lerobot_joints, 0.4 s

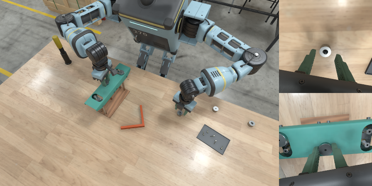R joints 125 19 -85 91 -85 96 -22, 516 -49 186, 0 0 -100, 100 8 0, 30. L joints 119 73 -102 120 83 -79 33, 422 360 49, 0 1 -100, 26 97 1, 46. Torso joints 358. Base. Camera 904 369 901, -47 -27 -84, -46 89 -2
{"right_j1.pos": 125.3, "right_j2.pos": 18.8, "right_j3.pos": -85.2, "right_j4.pos": 91.0, "right_j5.pos": -85.5, "right_j6.pos": 96.3, "right_j7.pos": -22.1, "right_grip.pos": 27, "left_j1.pos": 119.5, "left_j2.pos": 72.9, "left_j3.pos": -102.2, "left_j4.pos": 120.0, "left_j5.pos": 83.0, "left_j6.pos": -78.9, "left_j7.pos": 33.0, "left_grip.pos": 42, "t1.pos": 358.2, "forward.pos": 0.0, "left.pos": 0.0, "turn_left.pos": 0.0}

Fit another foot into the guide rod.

{"right_j1.pos": 125.2, "right_j2.pos": 18.8, "right_j3.pos": -85.2, "right_j4.pos": 91.0, "right_j5.pos": -85.5, "right_j6.pos": 96.3, "right_j7.pos": -22.0, "right_grip.pos": 13, "left_j1.pos": 116.8, "left_j2.pos": 72.2, "left_j3.pos": -103.1, "left_j4.pos": 119.0, "left_j5.pos": 80.7, "left_j6.pos": -76.3, "left_j7.pos": 33.2, "left_grip.pos": 42, "t1.pos": 358.2, "forward.pos": 0.0, "left.pos": 0.1, "turn_left.pos": 0.0}
